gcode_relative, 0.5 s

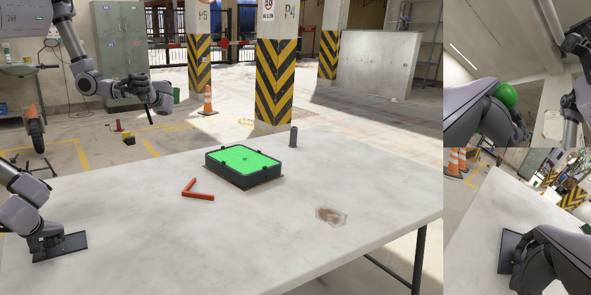R 222 -315 6, 1 -5 -100, -16 99 -5, 1, tips 15 35 108, 22 58 110, 5 44 75, -11 40 66, -27 38 59. L 359 15 458, -72 -68 16, -54 40 -74, 0, tips 15 -22 123, 19 -28 114, 5 -43 76, -11 -39 74, -26 -36 72. Base. Camera 842 -1000 641, -13 92 -37, 99 14 -1

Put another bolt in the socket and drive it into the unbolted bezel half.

T1 G91 G1 X0.2 Y0.3 Z-2.7 A0.0 B0.0 C0.0 S1.1
